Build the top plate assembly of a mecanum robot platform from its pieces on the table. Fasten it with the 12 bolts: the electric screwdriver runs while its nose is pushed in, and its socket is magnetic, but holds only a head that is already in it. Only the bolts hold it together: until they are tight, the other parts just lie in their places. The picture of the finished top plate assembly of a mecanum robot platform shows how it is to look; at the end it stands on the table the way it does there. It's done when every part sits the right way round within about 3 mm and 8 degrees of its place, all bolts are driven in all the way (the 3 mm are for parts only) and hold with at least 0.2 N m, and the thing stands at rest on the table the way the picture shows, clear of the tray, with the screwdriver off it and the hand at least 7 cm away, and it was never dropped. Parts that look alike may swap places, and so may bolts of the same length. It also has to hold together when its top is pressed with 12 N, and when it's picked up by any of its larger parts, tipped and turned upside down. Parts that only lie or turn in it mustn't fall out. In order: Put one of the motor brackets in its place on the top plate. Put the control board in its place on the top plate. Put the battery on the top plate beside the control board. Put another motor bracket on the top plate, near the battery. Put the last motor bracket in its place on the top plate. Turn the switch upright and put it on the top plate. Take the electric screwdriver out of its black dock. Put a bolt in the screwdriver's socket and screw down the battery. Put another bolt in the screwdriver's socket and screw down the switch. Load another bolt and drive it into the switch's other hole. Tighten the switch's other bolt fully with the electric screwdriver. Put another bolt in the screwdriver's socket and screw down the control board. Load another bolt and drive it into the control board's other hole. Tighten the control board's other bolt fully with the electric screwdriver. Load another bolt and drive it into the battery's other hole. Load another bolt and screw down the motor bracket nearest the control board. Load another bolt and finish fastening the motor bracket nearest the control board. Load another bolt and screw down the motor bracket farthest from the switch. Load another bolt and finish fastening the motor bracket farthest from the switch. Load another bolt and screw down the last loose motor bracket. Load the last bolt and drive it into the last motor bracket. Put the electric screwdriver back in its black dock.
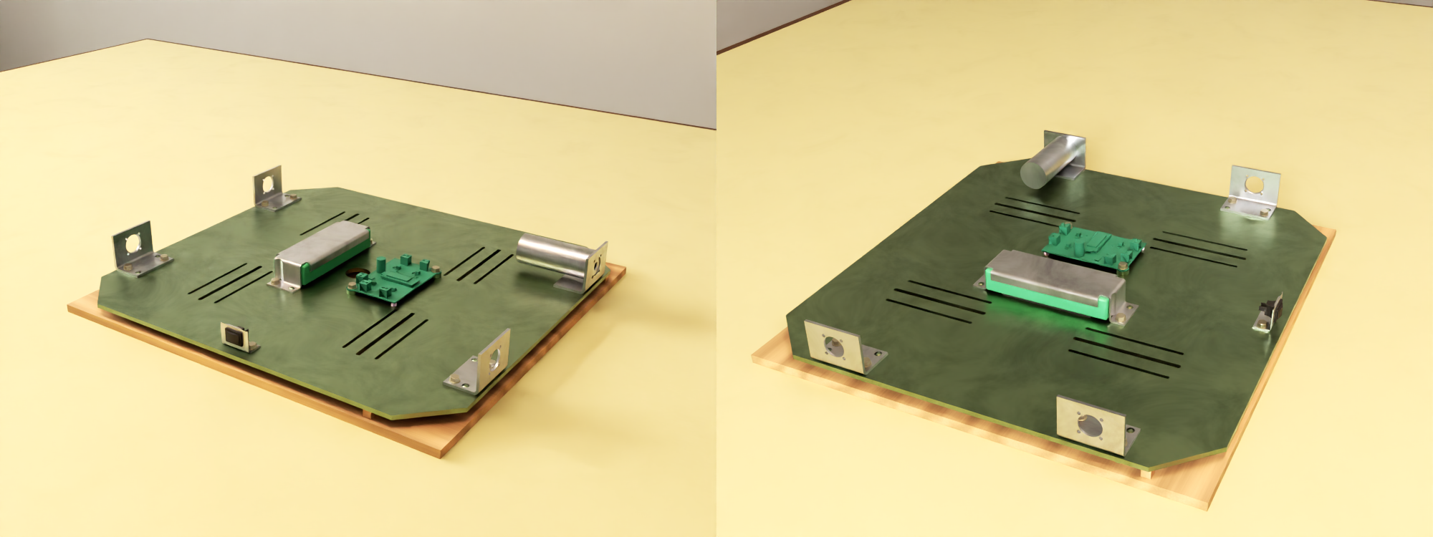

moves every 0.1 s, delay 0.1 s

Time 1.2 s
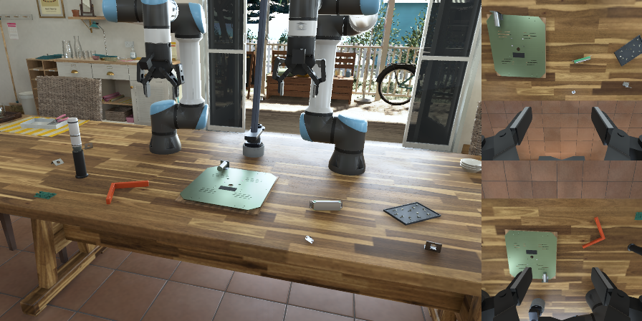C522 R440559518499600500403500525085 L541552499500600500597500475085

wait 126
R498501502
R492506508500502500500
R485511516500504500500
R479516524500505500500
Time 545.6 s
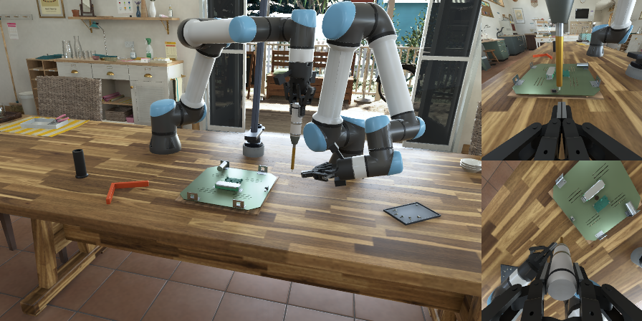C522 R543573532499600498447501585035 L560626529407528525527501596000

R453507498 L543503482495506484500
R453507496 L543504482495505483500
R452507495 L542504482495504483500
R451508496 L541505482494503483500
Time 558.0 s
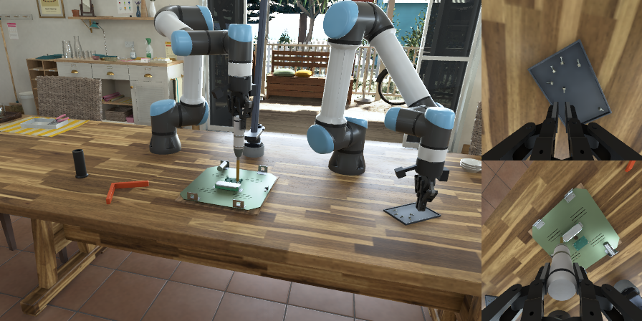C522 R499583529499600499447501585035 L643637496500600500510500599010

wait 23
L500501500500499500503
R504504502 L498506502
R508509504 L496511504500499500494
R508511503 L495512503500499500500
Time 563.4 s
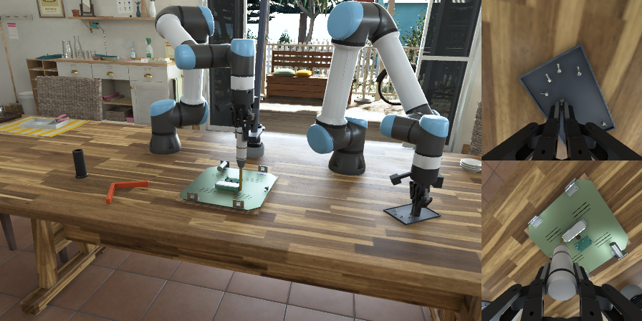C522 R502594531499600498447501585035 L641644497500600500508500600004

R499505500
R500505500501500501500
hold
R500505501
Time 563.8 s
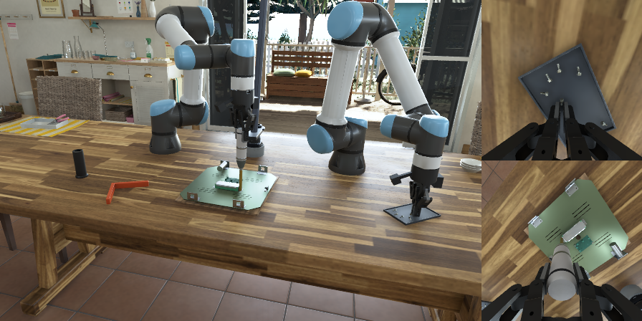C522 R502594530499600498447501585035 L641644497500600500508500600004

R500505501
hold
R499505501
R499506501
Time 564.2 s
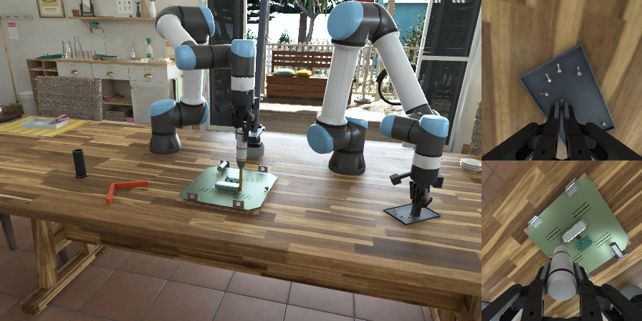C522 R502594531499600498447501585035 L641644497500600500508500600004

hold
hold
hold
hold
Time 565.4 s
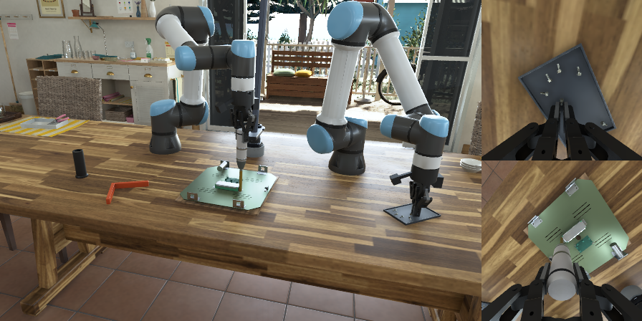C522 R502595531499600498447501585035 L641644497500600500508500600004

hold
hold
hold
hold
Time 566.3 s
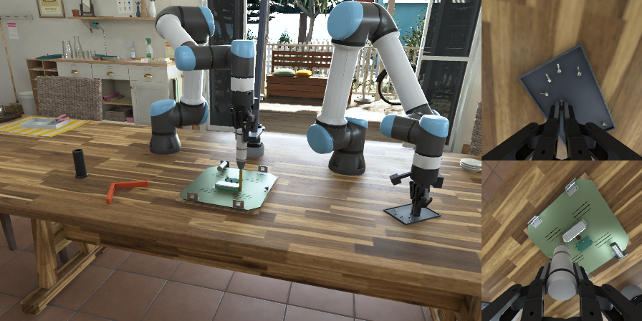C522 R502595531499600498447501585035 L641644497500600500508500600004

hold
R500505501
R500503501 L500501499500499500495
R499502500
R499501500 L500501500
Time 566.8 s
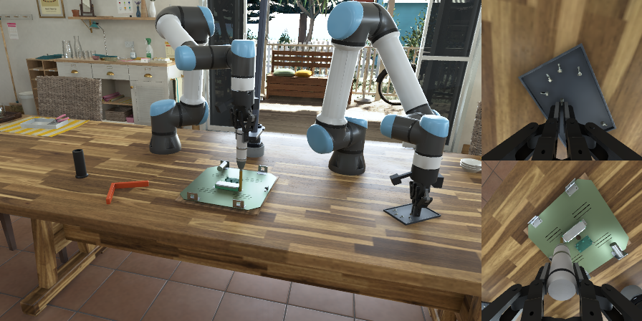C522 R502594531499600498447501585035 L641644497500600500507500600002

R500500500
R500500500
R500501500
R500501500
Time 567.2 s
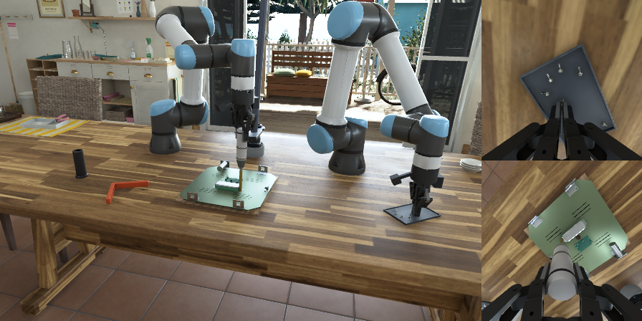C522 R502594530499600499447501585035 L641644497500600500507500600001

L500499500
L500496501
L500494501
L500494500
hold
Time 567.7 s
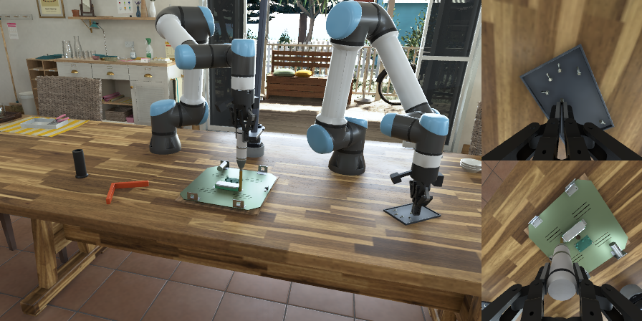C522 R502594530499600499447501585035 L641642497500600499507501600001

hold
L500500500
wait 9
R500498500
R500495500
R497487501
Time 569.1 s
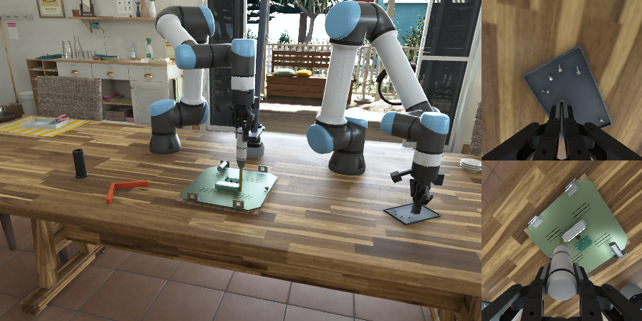C522 R502593530499600499447501585035 L641642497500600500507500600001

R492480503
R477484511
R463493518501500502500
R461496521
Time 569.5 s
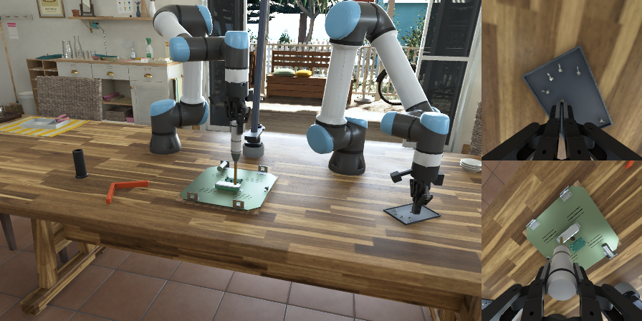C522 R495588534499600499447500585035 L641642497500600500507500600001

R464497520
R472497515
R480498510
R489500505
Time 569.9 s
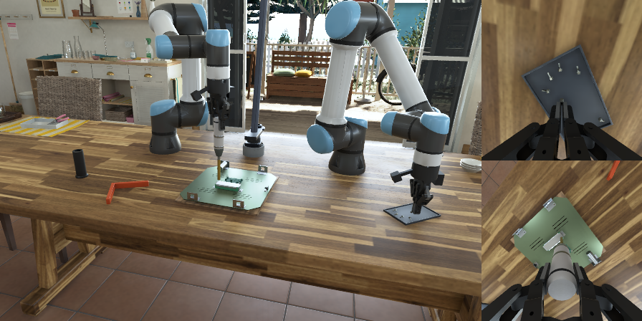C522 R481587541499600499447501585035 L641642497500600500507500600001

R494501502
R497501500
R499502500
hold
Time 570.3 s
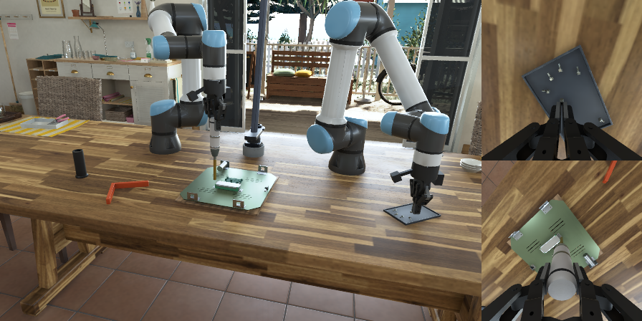C522 R478588542499600499447500585035 L641642497500600500507500600001

hold
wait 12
R500500500
R501503499
R501505499
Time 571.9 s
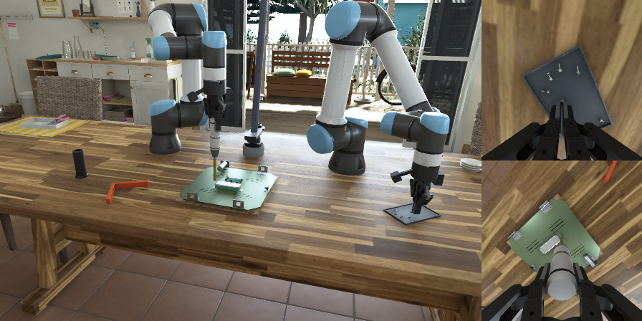C522 R478589542499600499447500585035 L641642497500600500507500600001

R501505500
R501503500
R501502500
R501502500
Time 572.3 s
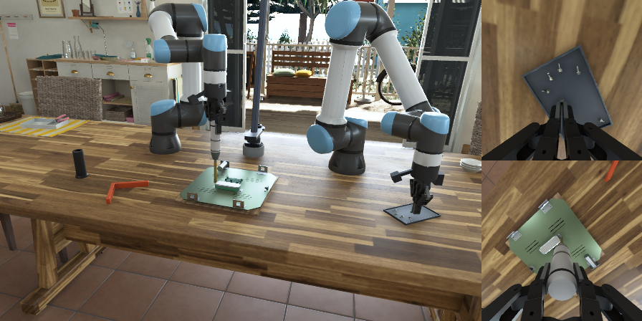C522 R479591542499600499447500585035 L641642497500600500507500600001

R501502499
R501502499
R500502499500500499500
R500501500
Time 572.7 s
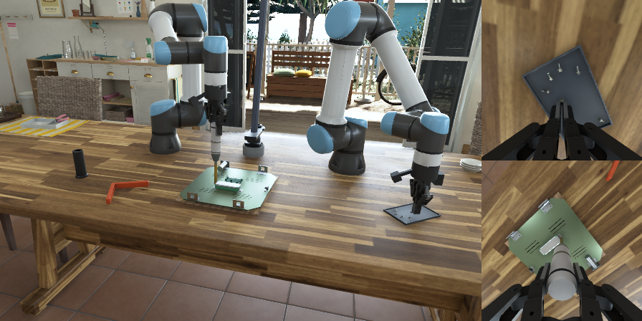C522 R479592541498600499447500585035 L641642497500600500507500600001

hold
hold
hold
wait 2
R501501500
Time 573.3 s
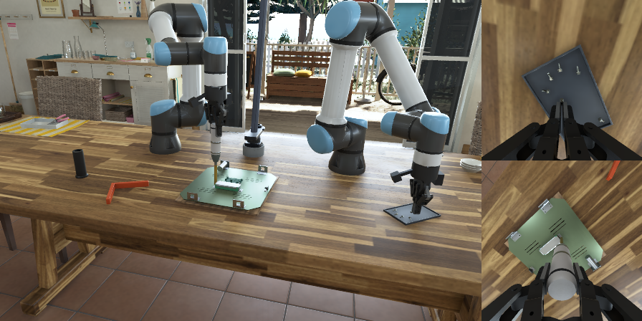C522 R479593541499600499447500585035 L641642497500600500507500600001

R501503500
R500504500
R500504501
R500504501
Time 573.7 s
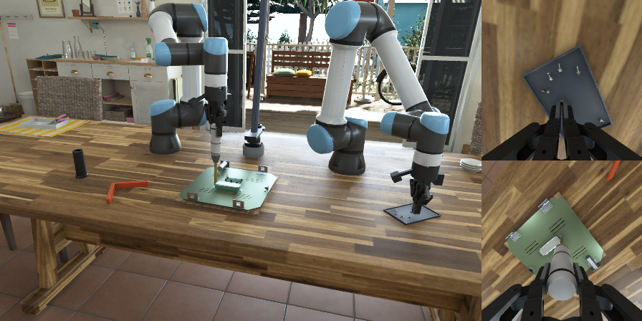C522 R479593541498600499447500585035 L641642497500600500507500600001

R500504501
R500504501
hold
R500504501
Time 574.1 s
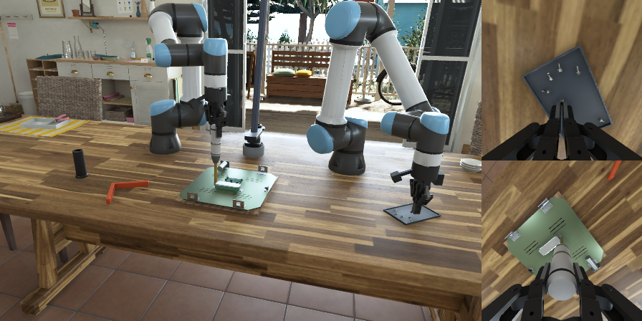C522 R479594542499600499446500584035 L641642497500600500507500600001

hold
R499504501
R499504500
R500504500
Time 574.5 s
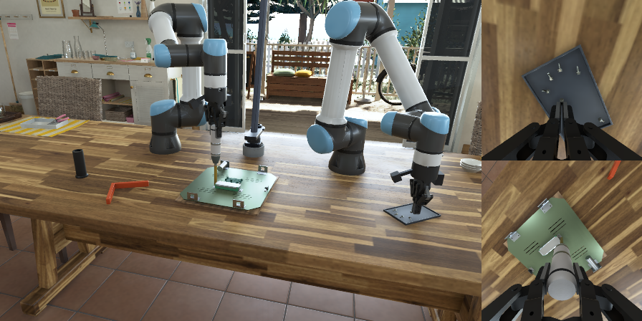C522 R479594542499600499446501584035 L641641497500600500507500600001

R501504499
R501505500
hold
hold
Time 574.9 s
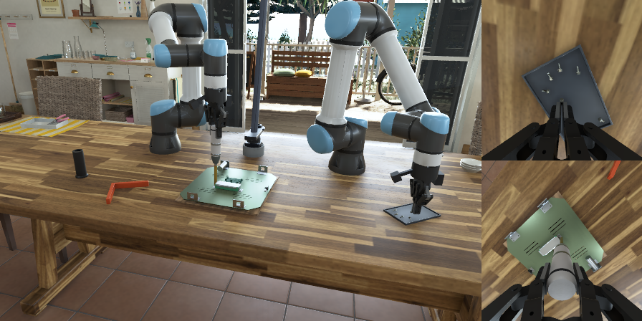C522 R479594541499600499447500585035 L641641497500600500507500600001

hold
hold
R500505501
hold
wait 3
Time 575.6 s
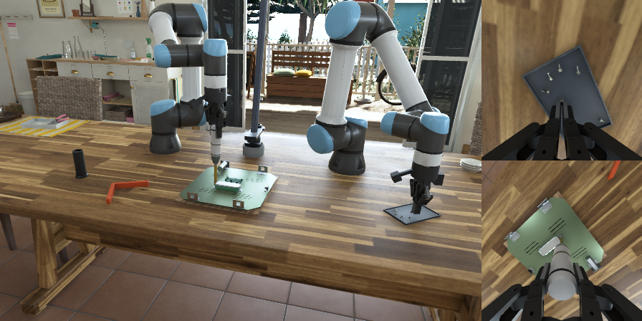C522 R479594542499600499447500585035 L641642497500600500507500600001

hold
hold
R500504500
R501502500
R501501500
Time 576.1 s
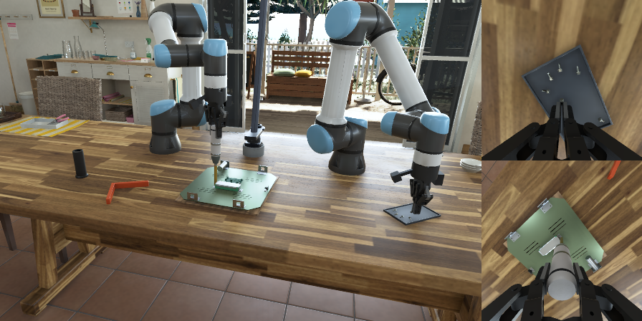C522 R479594541499600499447500585035 L641642497500600500507500600001

R500500500
R500499500
R501499499
R501500499
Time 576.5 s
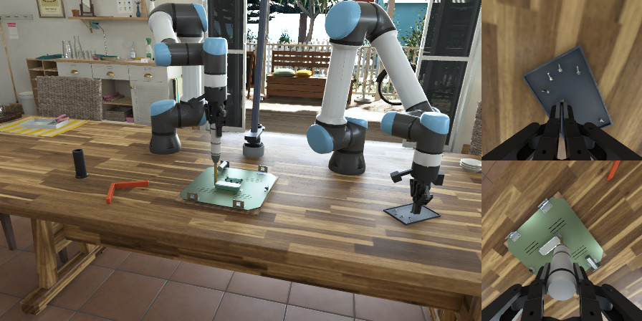C522 R479593541499600499447500585035 L641642497500600500507500600001

hold
hold
hold
hold
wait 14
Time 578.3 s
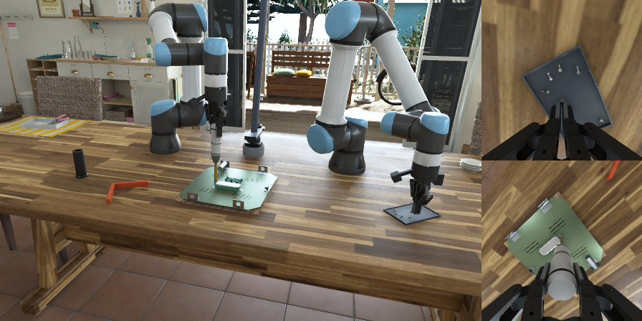C522 R479593541498600500447499585035 L641642497500600500507500600001

hold
hold
hold
hold
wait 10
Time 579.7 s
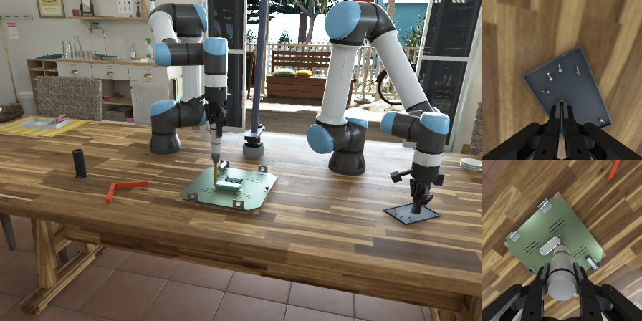C522 R479593541498600500447499585035 L641642497500600500507500600001

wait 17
R500499500 L500498500
R500497500 L499490501500501501500
R500493500 L495483503501502503500
R501484500 L485485506503505508500
R503476499 L476492510506507512500
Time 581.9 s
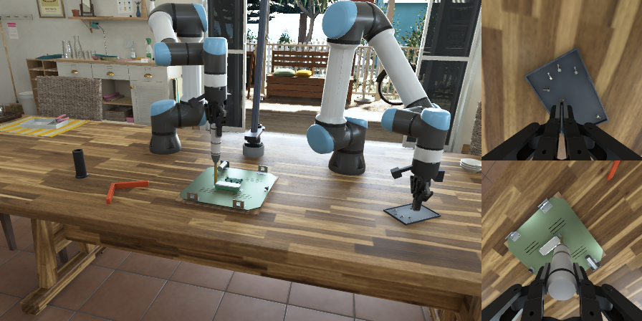C522 R479592541499600499447500585035 L639637498497600500510500600001

R518475498 L472496511507508515500
R534476496 L469497512506508517500
R543481495 L469498512506507517500
R547484494 L469497512506507517500
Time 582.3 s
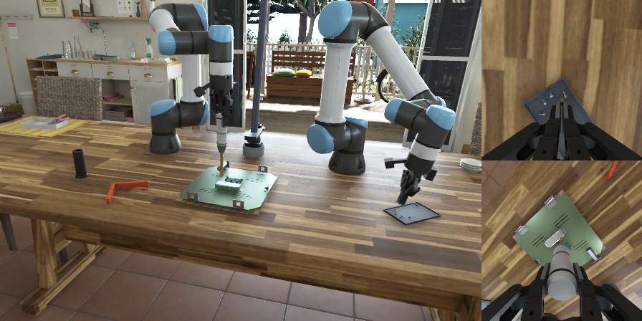C522 R487583540499600499447500585035 L629635502479597509521495598001

R547487494 L468497513506507517500
R547487494500499499500 L467497513506506518500
R549487493 L467498512506505518500
R550488493 L466498513506504519500
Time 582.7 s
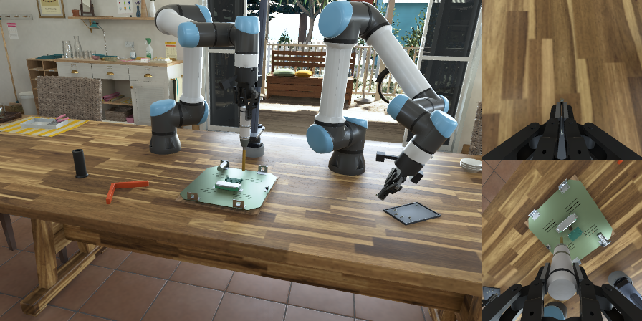C522 R507577538499600499446500584035 L615634508458589520532494595001

R547489493 L466498513505504519500
R546488493 L465498513505503519500
R546488493 L464497513505502519500
R546489494500499500500 L464496514505501519500
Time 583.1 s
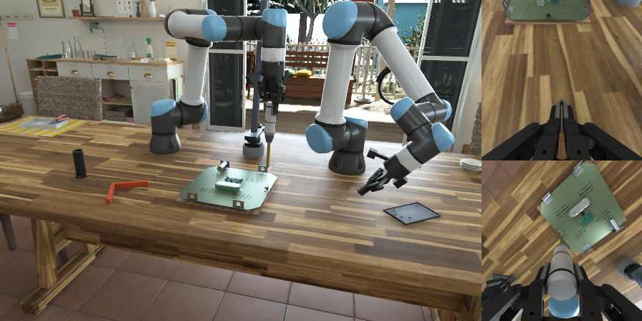C522 R528572535499600499446500584035 L600633513438573529539496592001

R543490495 L463495515505500519500
R536493496 L463495515506499519500
R525499496 L462495514506498519500
R515505497 L462496514506497519500
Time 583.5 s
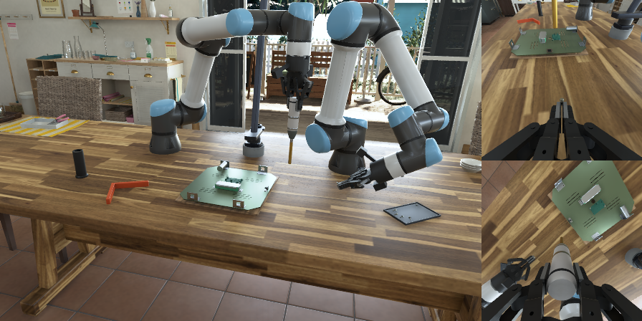C522 R546568533499600499445500584035 L585631519421552534540500592001

R506507498 L460497515506496518500
R502506500 L460497515506495517500
R500503500 L462497515506494516500
R499501500 L466497514505494514500
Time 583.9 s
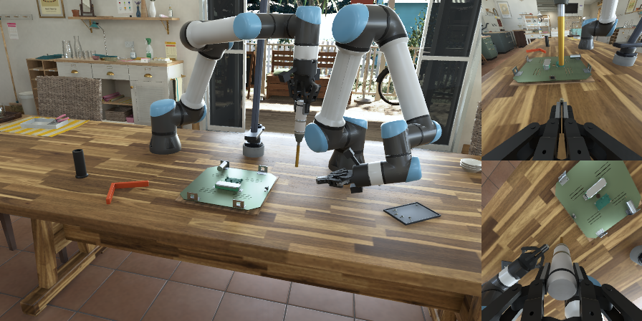C522 R550571533499600499445500584035 L567629525410527533535502594001

L473498512505494510500
L480498508504495507500
R500499500 L487498505502497505500
L492498503501498503500
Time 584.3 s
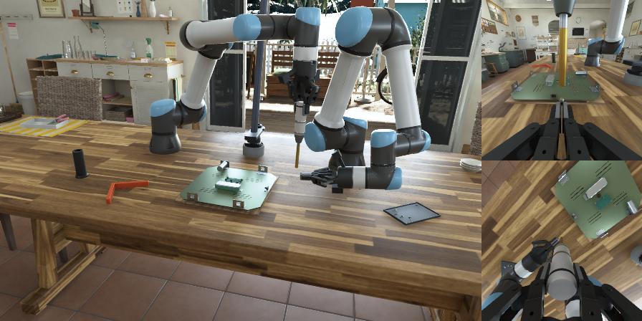C522 R550571533499600499445500584035 L555628530404510527527500596001

L495499502
L497499501501499501500
hold
hold
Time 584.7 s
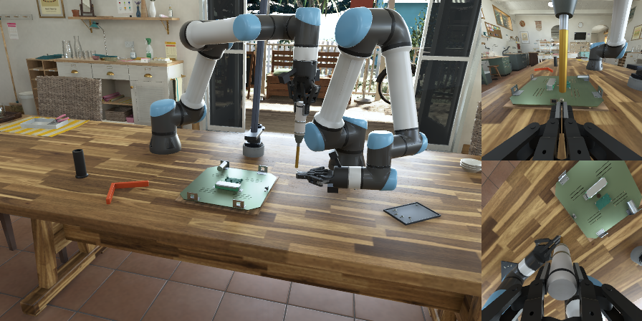C522 R550571533499600499445500584035 L553628531403507525525500597001

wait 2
L499500501
hold
L500500500
hold
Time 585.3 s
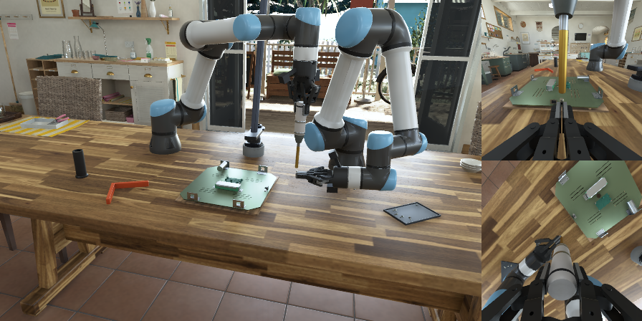C522 R550571533499600499445500584035 L553628531403506525525500597001

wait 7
R500500500
R500502500
R499503500
R499504500
R499503500
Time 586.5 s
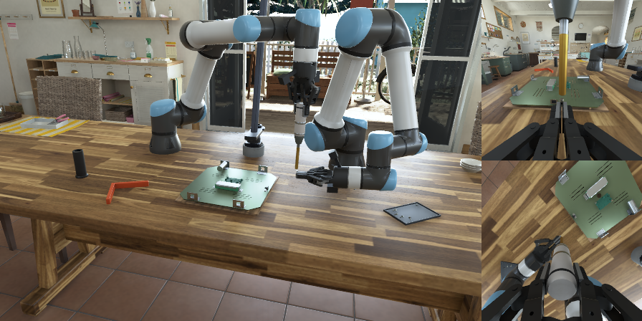C522 R550572533499600499445500584035 L553628531403506525525500597001

R500502500
R500501499
hold
R501501500
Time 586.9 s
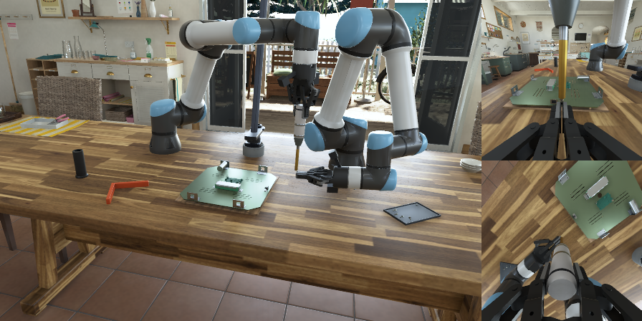C522 R550574532499600499445500584035 L553628531403506525525500597001

hold
R502501500 L500499500
hold
R502501500
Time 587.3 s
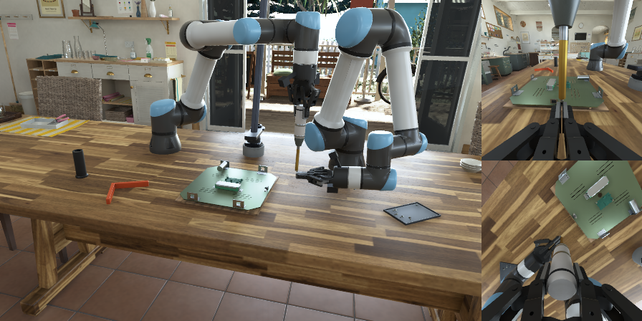C522 R550574532499600499445500584035 L553628531403507525525500597001

hold
R501500500
hold
hold
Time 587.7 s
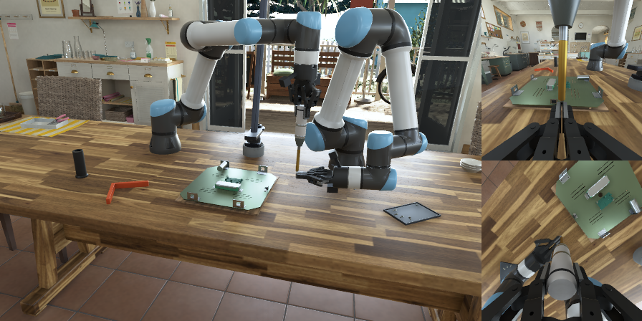C522 R551574532499600499445500584035 L553628531403507525525500597001

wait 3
R500500500501497500500
R500500500501494500500
R500500500500489500500
R500500501500484500500
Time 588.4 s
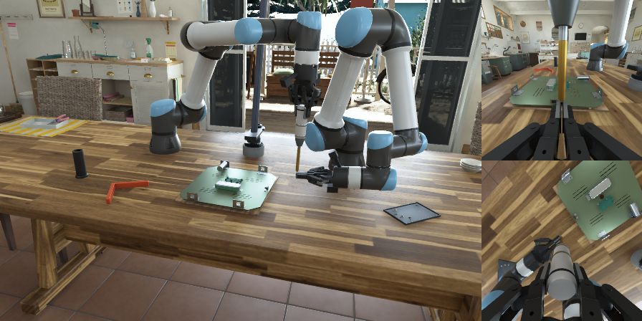C522 R551574532499600499440500580035 L553628531403507525525500597001

R500500500500482500500
R500500500501482500500
R500500500501481500500
R499500501500481500500
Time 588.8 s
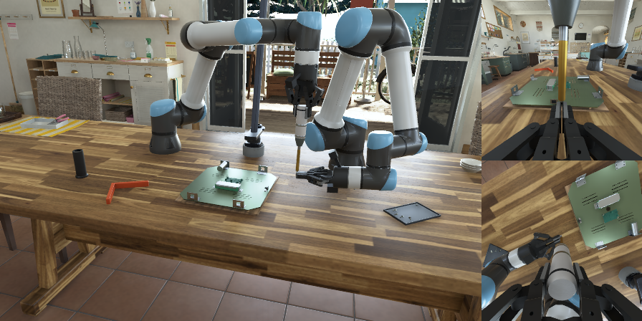C522 R551574532499600499421500561035 L553628531403507525525500597001

R499499501500482500500
R499498501500481500500
R500499500501481500500
R500499500501482500500
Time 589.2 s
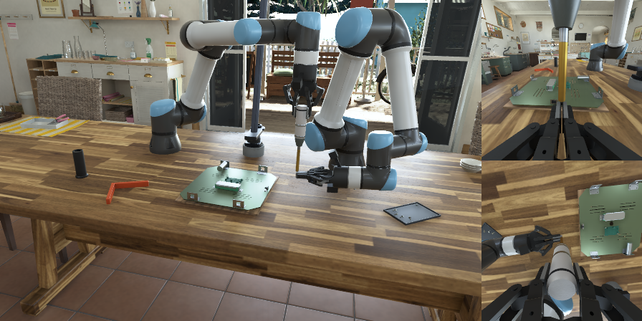C522 R551574533499600498407500536035 L553628531403506525525500597001

R500499500501482500500
R500499500501481500500
R500499500501481500500
R499499501500482500500
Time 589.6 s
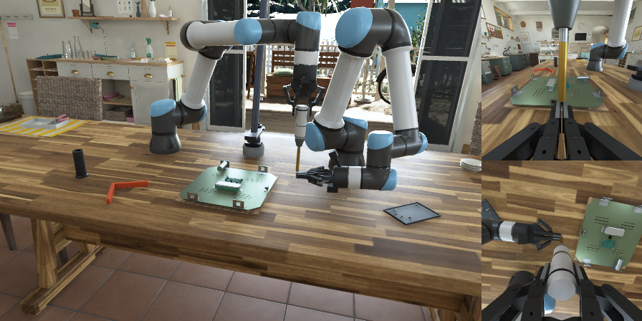C522 R551574532499600499400499505035 L553628531403506525525500597001

R499499501500482500500 L500500500500500499500
R500499500501482500500 L500500500499500497500
R500499500501481500500 L501499500498500495500
R499499501500481500500 L501499500498500494500
